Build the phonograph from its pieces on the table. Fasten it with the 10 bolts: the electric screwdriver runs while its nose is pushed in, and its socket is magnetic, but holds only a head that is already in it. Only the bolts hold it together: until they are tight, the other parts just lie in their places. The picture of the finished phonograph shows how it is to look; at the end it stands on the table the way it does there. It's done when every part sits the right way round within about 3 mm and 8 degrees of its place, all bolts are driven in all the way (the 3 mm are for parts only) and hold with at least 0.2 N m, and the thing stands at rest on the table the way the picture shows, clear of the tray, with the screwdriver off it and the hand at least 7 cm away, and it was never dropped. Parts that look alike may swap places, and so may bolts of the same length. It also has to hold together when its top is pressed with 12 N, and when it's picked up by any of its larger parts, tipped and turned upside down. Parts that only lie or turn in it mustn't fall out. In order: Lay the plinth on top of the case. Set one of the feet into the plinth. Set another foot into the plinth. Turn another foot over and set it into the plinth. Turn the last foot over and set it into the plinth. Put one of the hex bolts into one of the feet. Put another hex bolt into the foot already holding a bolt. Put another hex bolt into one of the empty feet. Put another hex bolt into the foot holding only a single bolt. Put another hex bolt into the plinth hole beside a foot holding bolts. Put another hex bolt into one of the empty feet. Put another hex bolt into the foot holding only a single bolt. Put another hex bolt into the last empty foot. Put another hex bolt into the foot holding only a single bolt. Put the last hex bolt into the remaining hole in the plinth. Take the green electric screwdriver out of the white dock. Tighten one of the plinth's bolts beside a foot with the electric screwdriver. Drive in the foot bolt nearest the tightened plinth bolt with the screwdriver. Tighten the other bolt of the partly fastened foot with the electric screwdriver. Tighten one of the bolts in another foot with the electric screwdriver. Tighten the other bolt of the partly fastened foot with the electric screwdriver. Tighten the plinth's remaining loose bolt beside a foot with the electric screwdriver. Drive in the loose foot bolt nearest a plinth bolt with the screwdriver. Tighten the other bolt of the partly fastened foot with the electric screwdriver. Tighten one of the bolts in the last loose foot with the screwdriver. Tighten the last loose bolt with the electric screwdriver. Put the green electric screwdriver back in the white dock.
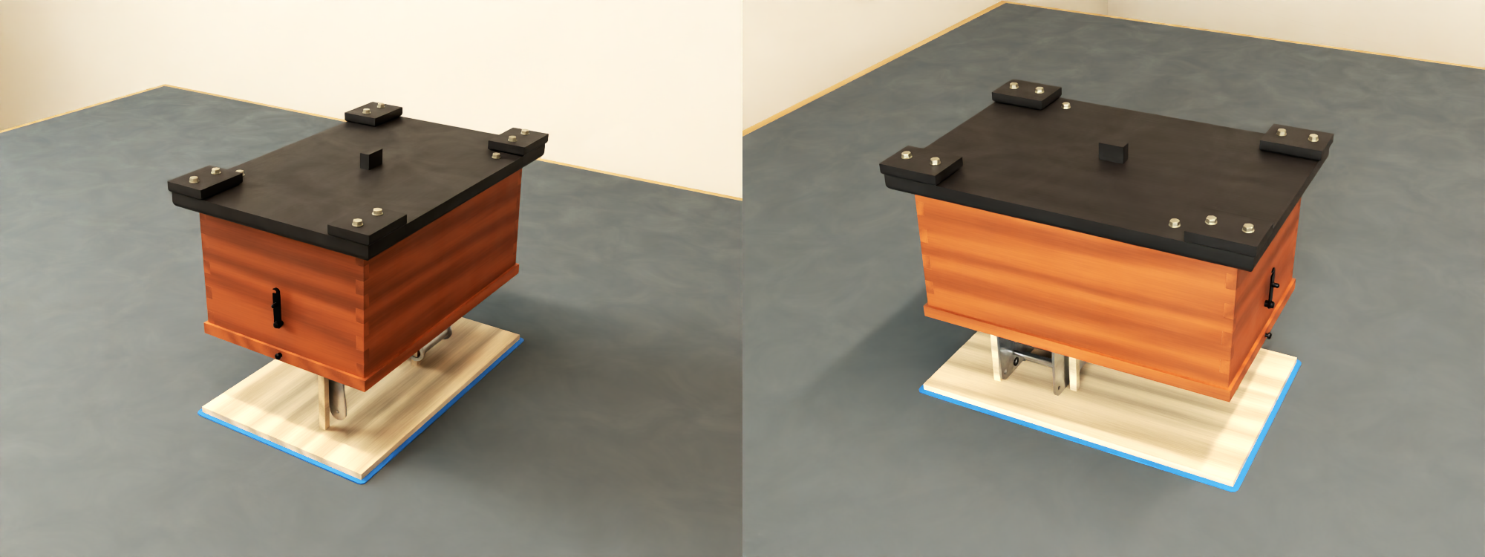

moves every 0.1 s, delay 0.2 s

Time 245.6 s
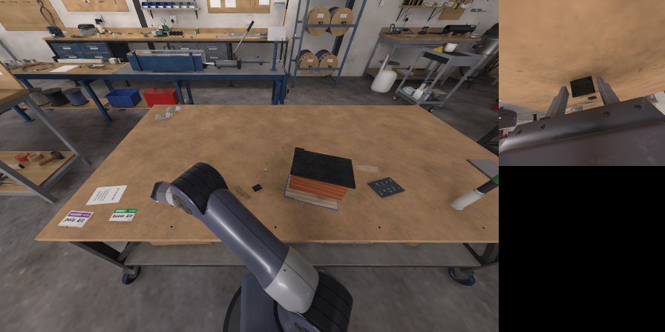C545 R459673359563574525462501592056e475577305 E500545

R504495499489500524500
R502497498488501525500
R501498498488501526500
R500499498488500526500
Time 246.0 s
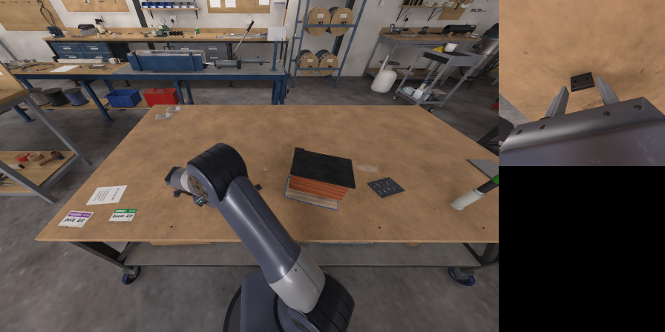C545 R461671359536592513462501592056e486564306 E500545

R501499498488500526500
R501499499489500525500
R501499500489501525500
R501499500489501525500
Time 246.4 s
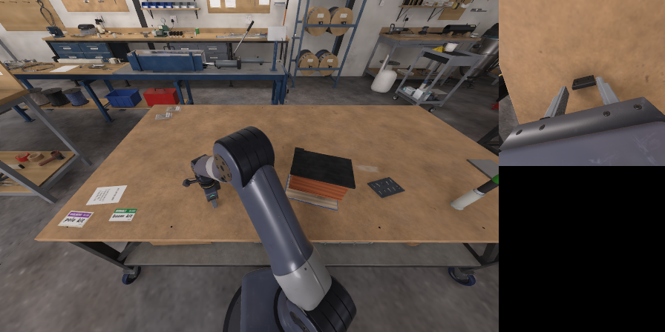C545 R461671358498600496461502592056e499556309 E500545

R501500500489500525500
R502501500489500525500
R503501501490501523500
R504499503492501520500
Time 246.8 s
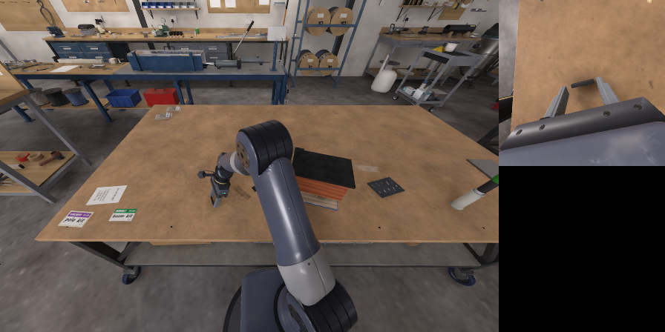C545 R461671358461590481461502592056e509556316 E500545

R504499503495501517500
R503500503497500511500
R503500501498500506500
hold
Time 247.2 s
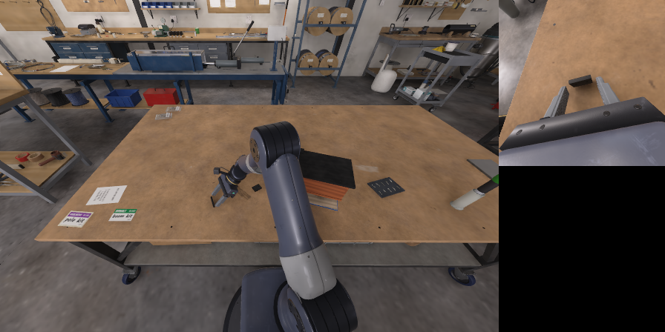C545 R462671360437573474462500592056e516562324 E500545

R501499499
hold
hold
hold
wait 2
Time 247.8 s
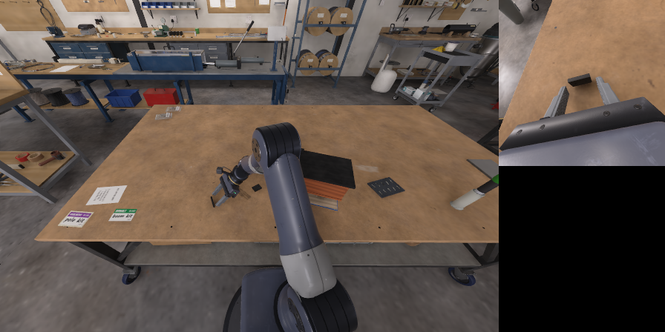C545 R462672360435571473462500592056e517563326 E500545

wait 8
R498502498500501501500
R496504496
R496504496
R497503497
R499502498
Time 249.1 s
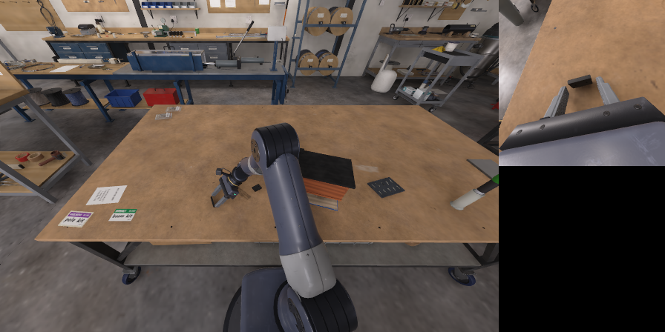C545 R461673359434570474463500593056e517564327 E500545

hold
hold
R501499500500501500460
R501499500500501500460
R500499499500500500460
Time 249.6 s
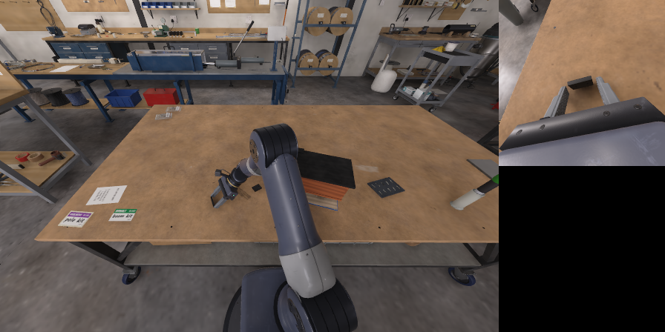C545 R460674359434570474463500593056e516564327 E500545

R500499499500500500460
R501499499500500500490
R501499499500500500490
R501499499500500501490
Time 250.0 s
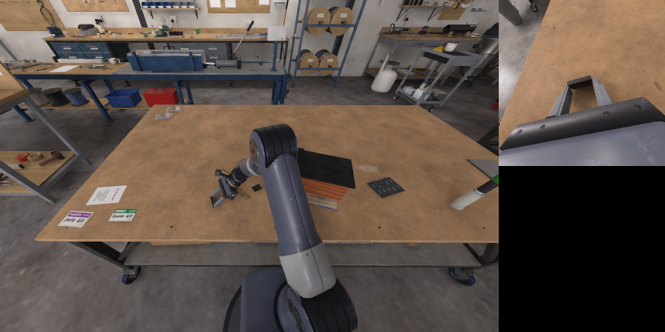C545 R460674359434570474463500593042e516564327 E500545

hold
R501499500500500500500
hold
hold
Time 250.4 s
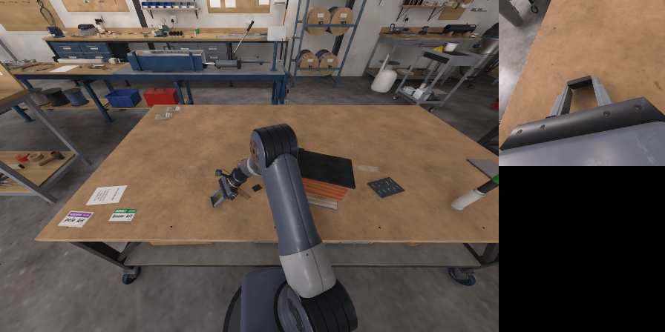C545 R460674359433570474463500593042e516564327 E500545

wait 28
R500497499
R500495499
R501490499
R503484501501500500500
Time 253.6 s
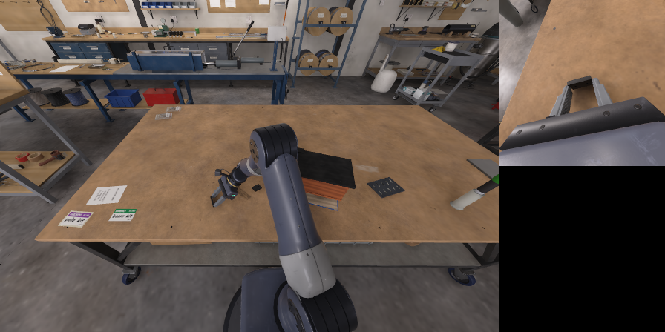C545 R460673359434570474463500593042e516564327 E500545

R507477505503499500500
R512472508505499501500
R518469513508499501500
R525468517510498500500
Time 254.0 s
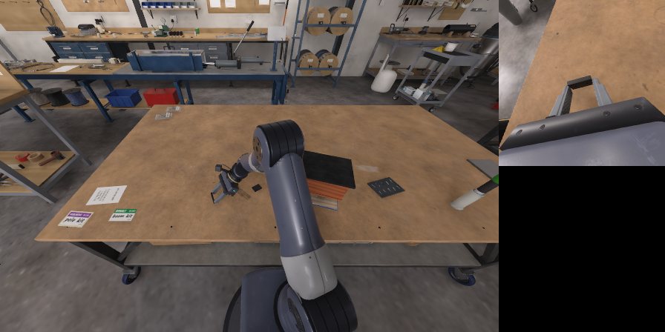C545 R462665361434571476463497593042e518560324 E500545

R530467519512498500500
R533467520514498499500
R536467520515498498500
R538469517515499498500
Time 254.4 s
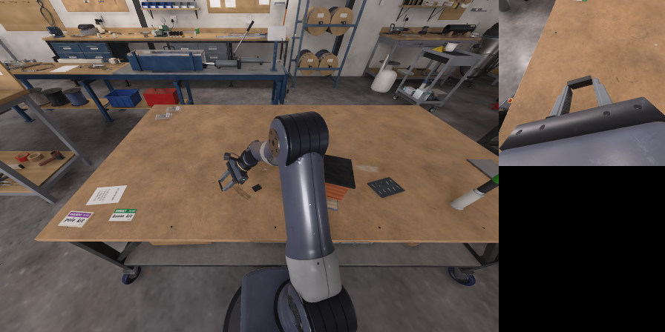C545 R474651368434574486461482590042e525552317 E500545

R541469516516499497500
R542471515516498496500
R544473513515498495500
R546474511515498495500
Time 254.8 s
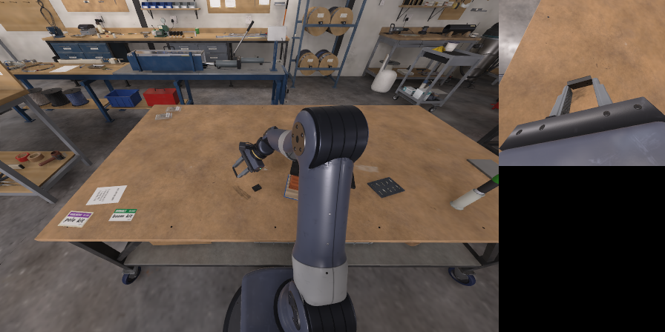C545 R491638376438578503457463582042e533543307 E500545

R547474508516499494500
R549475505516499493500
R550477503516498491500
R549481501515498490500
